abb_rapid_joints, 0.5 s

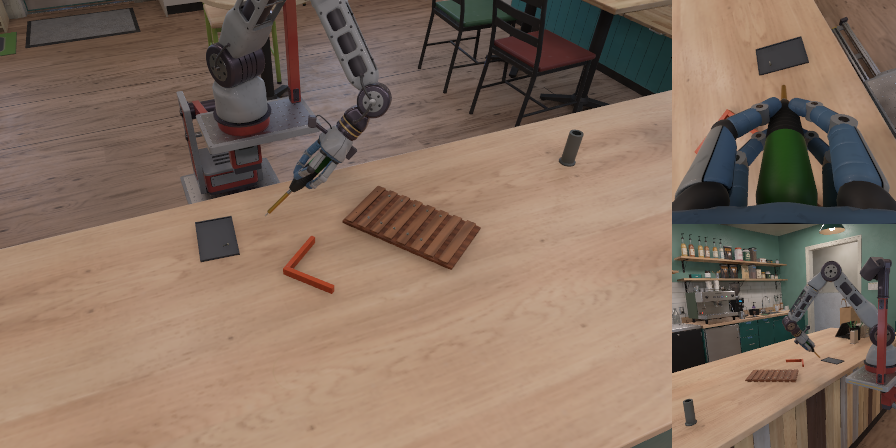R joints -25 32 112 -39 68 -111, 743 44 152, -8 -68 -73, -95 27 -14, 7, tips 20 -10 145, 18 13 146, -18 13 145, -18 -11 145. Torso joints 355. Base. Camera 1757 -284 928, -70 28 -66, 38 93 0
MoveAbsJ [-24.8,31.5,112.3,-39.1,67.9,-111.0], vmax, fine, tool0;
g_MoveTo 6.9;
Set_thumb [20.3,-9.9,144.7];
Set_index [18.4,13.1,145.7];
Set_middle [-18.4,12.6,144.9];
Set_ring [-18.4,-11.5,145.3];
Set_torso [355.0];
Set_base [0.0,0.0,0.0];

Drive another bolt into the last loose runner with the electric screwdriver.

MoveAbsJ [-26.7,23.1,112.0,-24.0,61.1,-108.7], vmax, fine, tool0;
g_MoveTo 0.0;
Set_thumb [17.5,2.2,138.7];
Set_index [19.4,-8.4,134.7];
Set_middle [-17.4,-7.6,134.9];
Set_ring [-17.4,10.3,134.5];
